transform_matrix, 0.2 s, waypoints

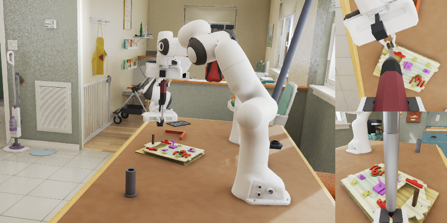R 521 -187 129, -34 94 -9, 94 34 0, 4. L 517 -173 341, 0 -1 -100, -100 0 0, 34. Camera 208 1623 590, 15 -96 -22, -99 -16 4
right matrix: -0.030 0.940 -0.341 0.521 0.086 0.342 0.936 -0.187 0.996 -0.001 -0.091 0.129; gripper: 0.004
left matrix: 0.002 -1.000 0.001 0.517 -1.000 -0.002 -0.006 -0.173 0.006 -0.001 -1.000 0.341; gripper: 0.034

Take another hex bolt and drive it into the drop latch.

right matrix: -0.030 0.940 -0.341 0.521 0.085 0.342 0.936 -0.187 0.996 -0.001 -0.090 0.129; gripper: 0.012
left matrix: 0.001 -1.000 0.001 0.516 -1.000 -0.001 -0.005 -0.174 0.005 -0.001 -1.000 0.343; gripper: 0.000
